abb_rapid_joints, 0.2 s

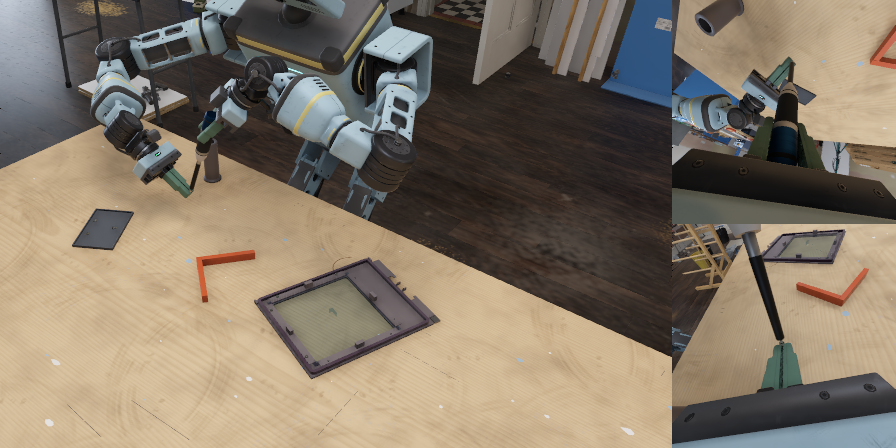R joints 102 46 -87 103 123 -48 115, 472 -67 76, -14 80 -58, 99 17 1, 2. L joints 112 34 -64 124 76 -73 43, 463 5 260, 33 -60 -73, 76 63 -18, 30. Torso joints 355. Base. Camera 1368 994 989, -66 -46 -59, -59 81 4
T_ROB_R: MoveAbsJ [101.6,46.5,-87.0,102.8,123.0,-47.9,114.6], vmax, fine, tool0;
T_ROB_R: g_MoveTo 1.5;
T_ROB_L: MoveAbsJ [112.4,33.9,-64.3,124.4,75.7,-72.5,43.1], vmax, fine, tool0;
T_ROB_L: g_MoveTo 30.0;
Set_torso [355.2];
Set_base [0.0,0.0,0.0];

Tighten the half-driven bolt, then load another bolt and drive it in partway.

T_ROB_R: g_MoveTo 0.1;
T_ROB_L: MoveAbsJ [112.0,33.7,-64.6,124.3,75.1,-72.2,43.1], vmax, fine, tool0;
T_ROB_L: g_MoveTo 0.1;
Set_base [0.0,-0.1,0.0];
